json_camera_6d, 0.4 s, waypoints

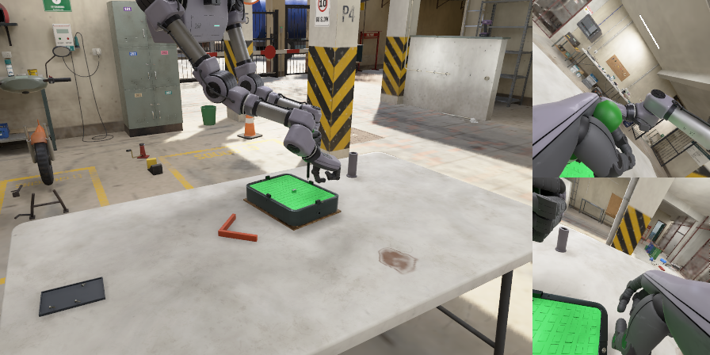R 210 15 1338, 9 83 55, 96 -22 18, 1, tips 15 35 108, 22 58 110, 5 44 74, -11 40 66, -27 38 60. L 120 -137 1413, -69 27 -67, -72 -24 65, 0, tips 15 -22 123, 19 -28 115, 5 -43 76, -11 -39 75, -26 -36 73. Base. Camera 641, -1 -93 -37
{"right": {"position": [0.210, 0.015, 1.338], "rotation": [-0.271, -0.508, 0.818, 0.958, -0.221, 0.181], "gripper": 0.001, "thumb": [0.015, 0.035, 0.108], "index": [0.022, 0.058, 0.110], "middle": [0.005, 0.044, 0.074], "ring": [-0.011, 0.040, 0.066], "little": [-0.027, 0.038, 0.060]}, "left": {"position": [0.120, -0.137, 1.413], "rotation": [-0.020, -0.932, -0.361, -0.720, -0.237, 0.652], "gripper": 0.000, "thumb": [0.015, -0.022, 0.123], "index": [0.019, -0.028, 0.115], "middle": [0.005, -0.043, 0.076], "ring": [-0.011, -0.039, 0.075], "little": [-0.026, -0.036, 0.073]}, "base": [0.000, 0.000, 0.000]}

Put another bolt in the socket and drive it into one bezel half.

{"right": {"position": [0.210, 0.015, 1.339], "rotation": [-0.271, -0.508, 0.818, 0.958, -0.221, 0.180], "gripper": 0.001, "thumb": [0.015, 0.035, 0.108], "index": [0.022, 0.058, 0.109], "middle": [0.005, 0.044, 0.074], "ring": [-0.011, 0.040, 0.066], "little": [-0.027, 0.038, 0.060]}, "left": {"position": [0.121, -0.138, 1.412], "rotation": [-0.023, -0.933, -0.359, -0.720, -0.234, 0.654], "gripper": 0.000, "thumb": [0.019, -0.040, 0.119], "index": [0.018, -0.013, 0.102], "middle": [0.005, -0.042, 0.073], "ring": [-0.011, -0.040, 0.065], "little": [-0.027, -0.037, 0.059]}, "base": [0.003, 0.003, -0.009]}
